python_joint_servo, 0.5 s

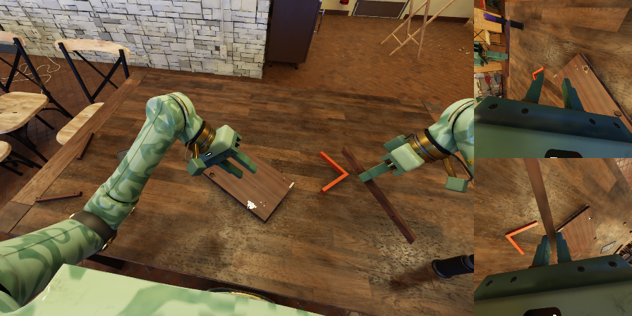R joints 35 42 -17 104 122 -133 42, 448 -271 972, 0 40 -92, -63 71 31, 14. L joints 30 18 -26 118 106 -117 93, 394 37 999, -1 -70 -71, 1 71 -70, 36. Torso joints 367. Base. Camera 129 12 1396, 60 10 -79, 16 -99 0
right.servo_j([0.603, 0.726, -0.291, 1.813, 2.125, -2.320, 0.740])
right.gripper.move(0.014)
left.servo_j([0.529, 0.319, -0.445, 2.057, 1.854, -2.043, 1.620])
left.gripper.move(0.036)
torso.move(0.367)
base.move(0.000, 0.000, 0.000)

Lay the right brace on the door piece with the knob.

right.servo_j([0.690, 0.600, -0.419, 1.898, 2.085, -2.171, 1.142])
right.gripper.move(0.000)
left.servo_j([0.526, 0.319, -0.443, 2.055, 1.854, -2.042, 1.615])
